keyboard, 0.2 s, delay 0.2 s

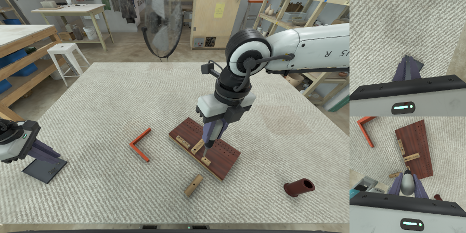R 121 344 223, 0 100 0, 94 0 34, 34. L -492 491 213, 8 100 0, 31 -2 -95, 14. Base. Head 0 48. Camera 557, 0 74 67, 100 0 0

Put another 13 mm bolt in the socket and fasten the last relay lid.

R> x34 L> a8 f10 s1 j1
